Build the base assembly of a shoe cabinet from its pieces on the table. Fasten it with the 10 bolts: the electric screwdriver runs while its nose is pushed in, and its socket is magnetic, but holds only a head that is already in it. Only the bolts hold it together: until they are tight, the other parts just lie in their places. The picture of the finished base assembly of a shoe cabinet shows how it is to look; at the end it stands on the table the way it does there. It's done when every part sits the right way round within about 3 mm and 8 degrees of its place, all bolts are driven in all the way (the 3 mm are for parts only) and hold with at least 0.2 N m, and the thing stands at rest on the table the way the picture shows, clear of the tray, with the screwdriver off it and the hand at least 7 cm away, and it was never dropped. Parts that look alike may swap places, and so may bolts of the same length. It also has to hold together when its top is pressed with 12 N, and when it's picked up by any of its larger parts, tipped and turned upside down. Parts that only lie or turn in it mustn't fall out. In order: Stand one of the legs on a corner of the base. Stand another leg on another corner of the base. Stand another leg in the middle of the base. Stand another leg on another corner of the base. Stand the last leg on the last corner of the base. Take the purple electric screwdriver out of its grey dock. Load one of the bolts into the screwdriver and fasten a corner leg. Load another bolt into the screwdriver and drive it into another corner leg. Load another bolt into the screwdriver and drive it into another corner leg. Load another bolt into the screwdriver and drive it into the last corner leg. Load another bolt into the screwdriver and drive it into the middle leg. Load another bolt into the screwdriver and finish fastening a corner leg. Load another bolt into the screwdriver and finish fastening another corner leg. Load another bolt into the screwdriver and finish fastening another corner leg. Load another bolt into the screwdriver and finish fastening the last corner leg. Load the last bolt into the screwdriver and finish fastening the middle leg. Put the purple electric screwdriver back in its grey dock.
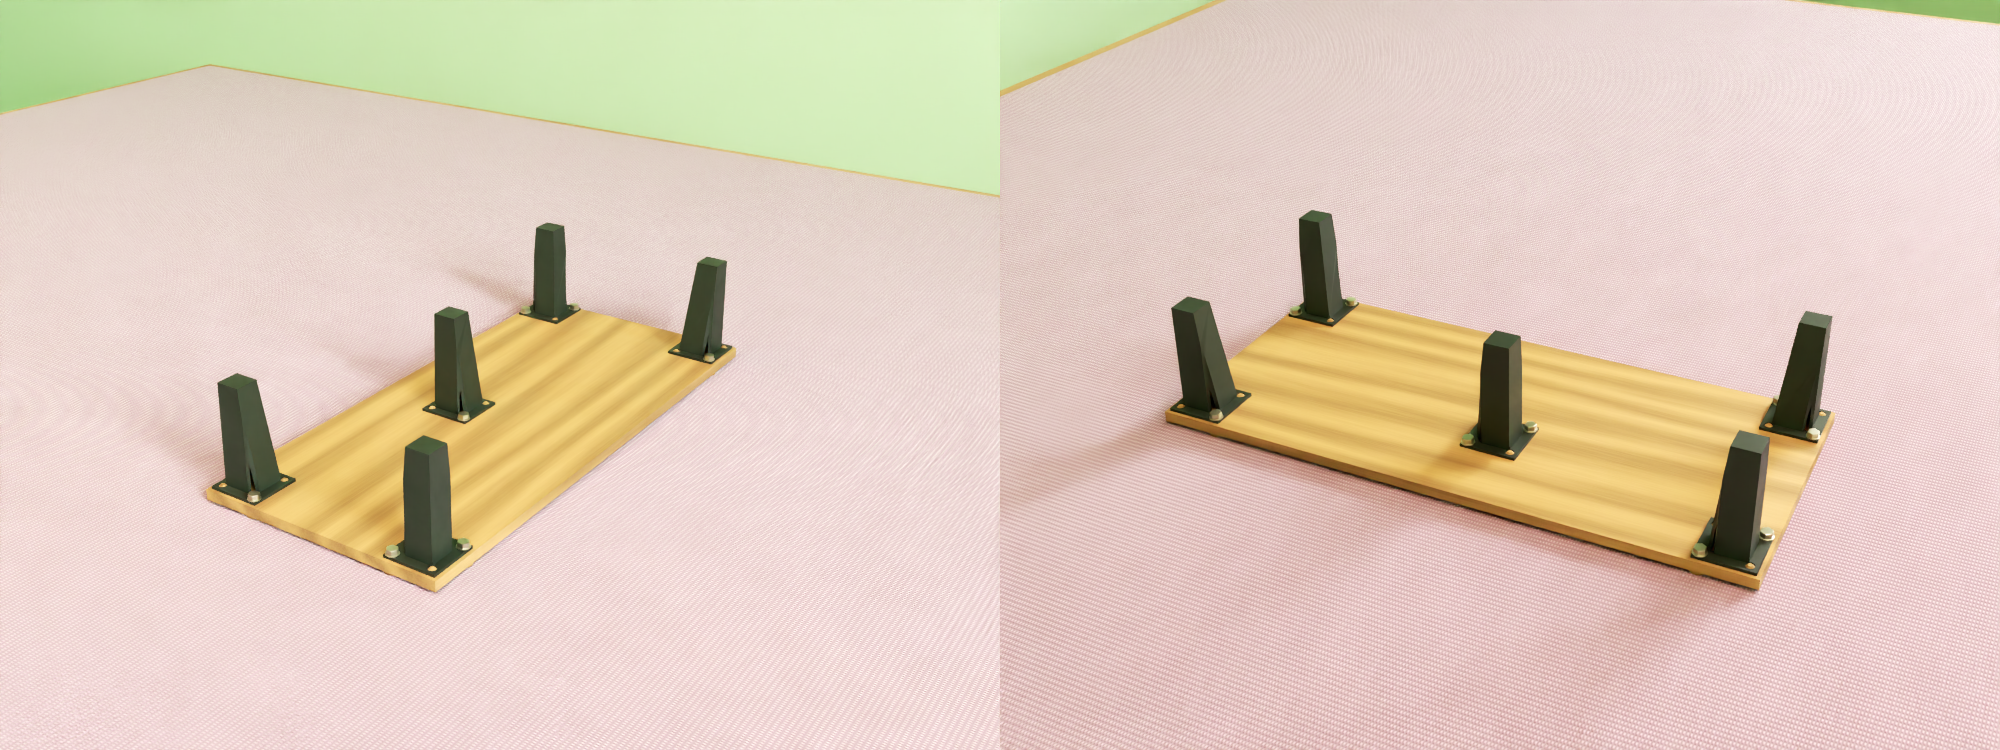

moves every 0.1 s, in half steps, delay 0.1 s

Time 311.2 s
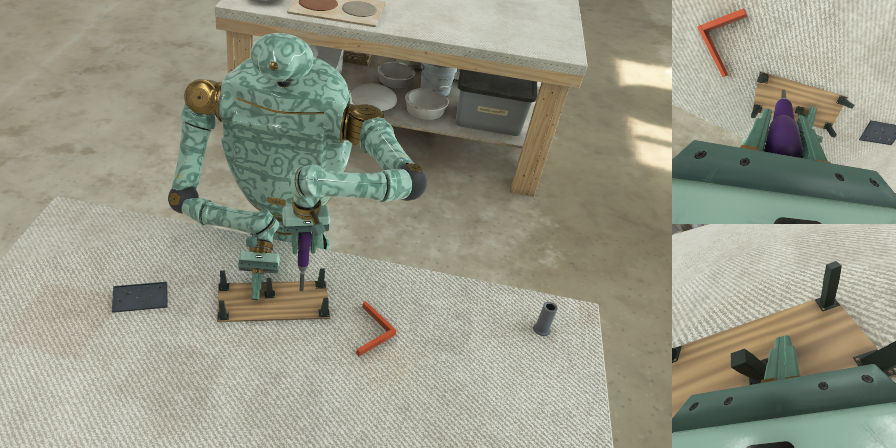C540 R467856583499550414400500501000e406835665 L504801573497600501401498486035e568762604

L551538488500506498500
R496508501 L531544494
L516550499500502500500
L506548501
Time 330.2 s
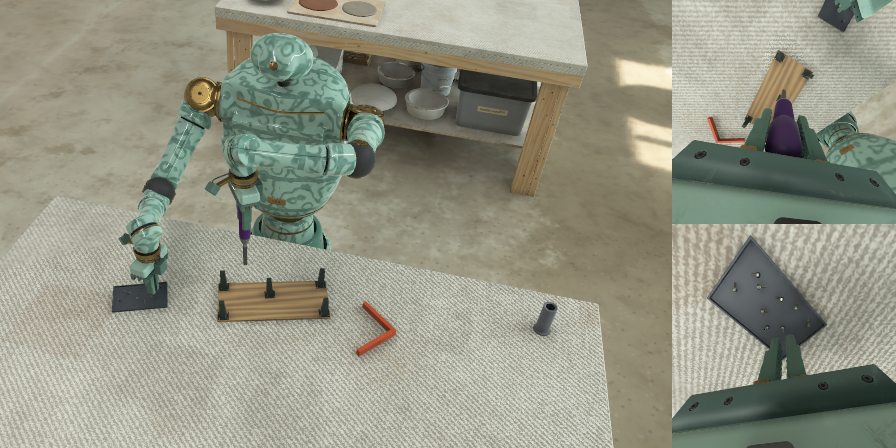C540 R397854585497600498534503594008e391820652 L461786583501600503460498592035e530745602

R502532502
R502522502500502502500
R502512500
R500504500
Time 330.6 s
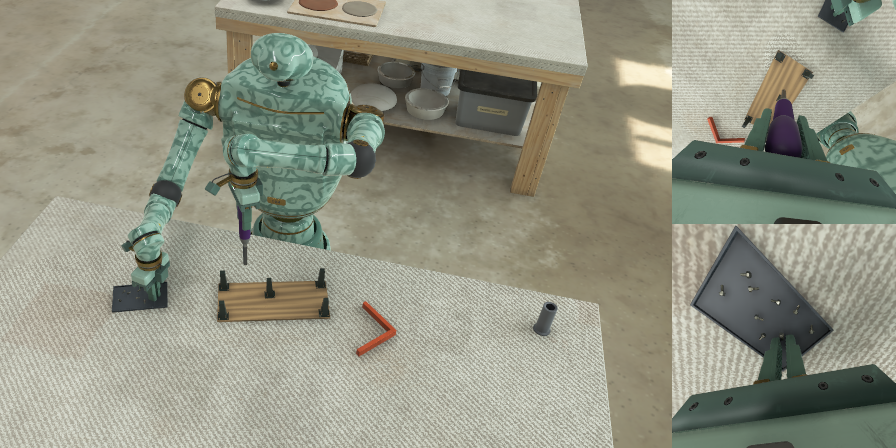C540 R397861585497600499537502593008e396823654 L461786583501600503460498592035e530745602

R500502500
hold
hold
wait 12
R500500500500500500492
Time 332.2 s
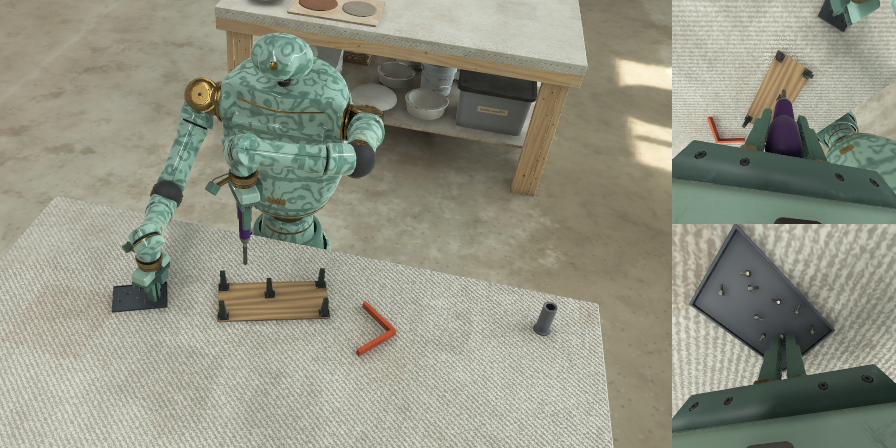C540 R397861585496600499537502593008e397823654 L461786583501600503460498592035e530745602

hold
hold
hold
hold
hold
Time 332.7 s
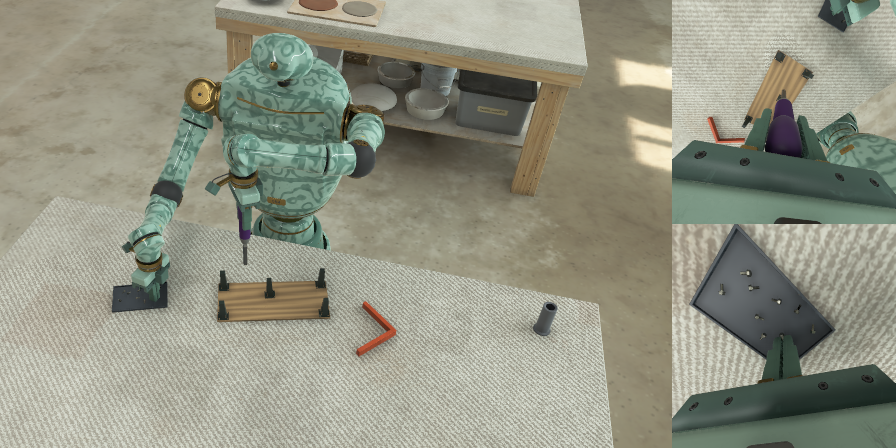C540 R397861585496600499537502593002e397823653 L461786583501600503460498592035e530745602

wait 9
R500498502
R500492502
R501478504498500502500
R503464504497498505500
R507460503494494513500
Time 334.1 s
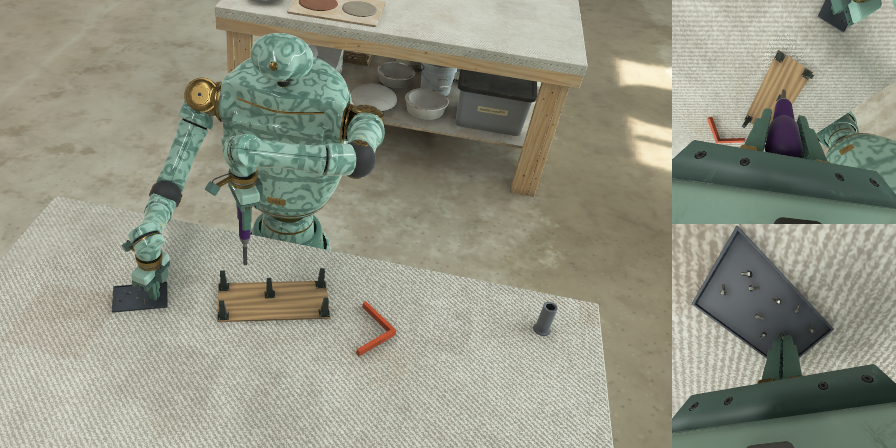C540 R397858585495600498537504593002e394822654 L461786583501600503460498592035e530745602

R513464504490488524500e476492504
R520470507485482537500
R524476508481478548500
R528480507477474553500
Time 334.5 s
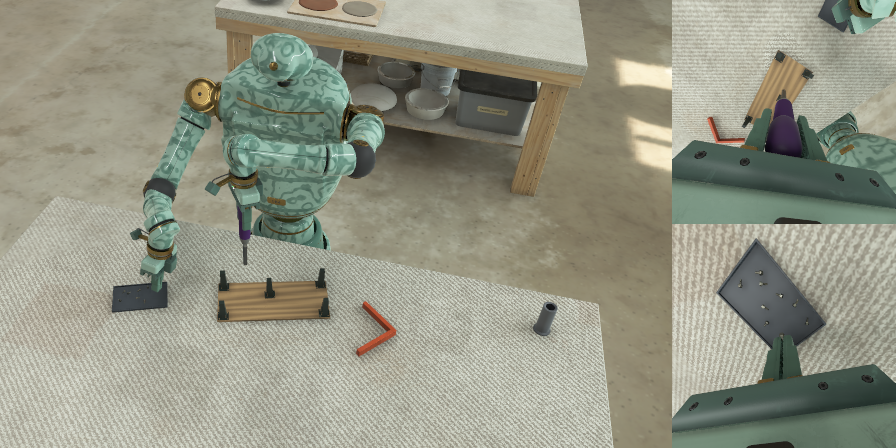C540 R400851586474596487524519595002e391822655 L461786583501600503460498592035e530745602

R532482506475470553500
R536480506473468554500
R538478507473466552500e493500507
R538476507475464550500
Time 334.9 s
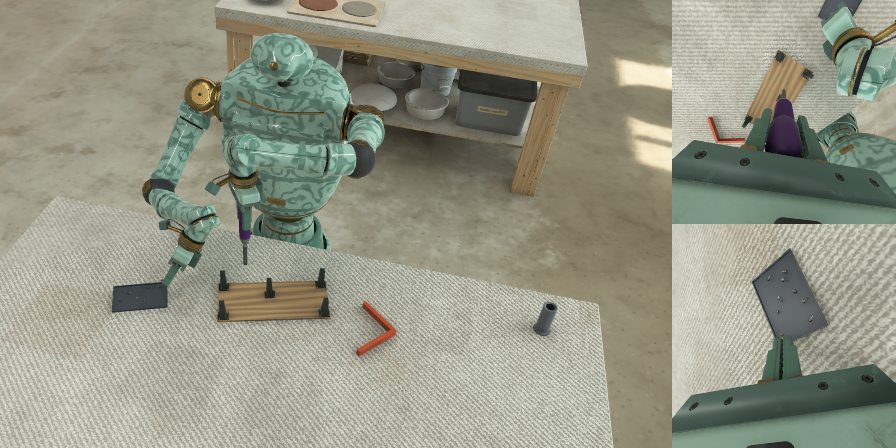C540 R406847587448577465495539592002e390823657 L461786583501600503460498592035e530745602

R538476507475462550500
R544478508474460548500
R548476507476456545500e491510518
R550476507478454545500
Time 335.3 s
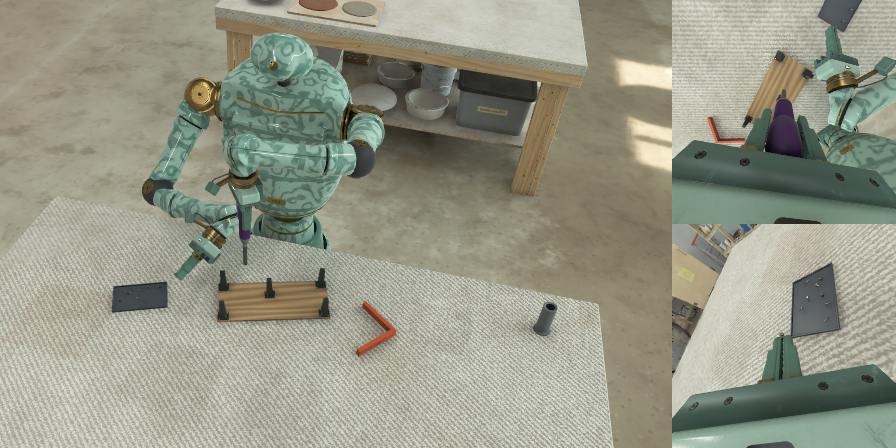C540 R416841588440542432450546573002e388825661 L461786583501600503460498592035e530745602

R552478508478452543500
R557478510479448539500e468490514
R559476511482446536500
R561478513484444536500
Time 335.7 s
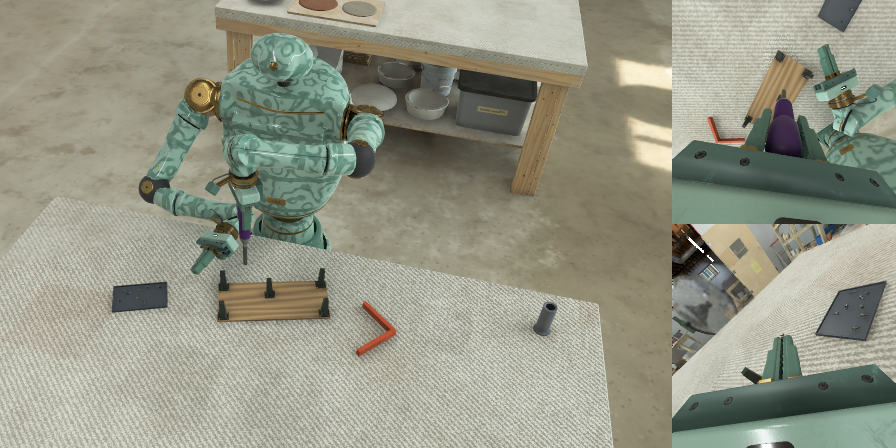C540 R427836589461513409415534541002e382824664 L461786583501600503460498592035e530745602

R564482515486442533500e455464498
R566484518489440530500
R568484518493438528500
R566484516496440523500
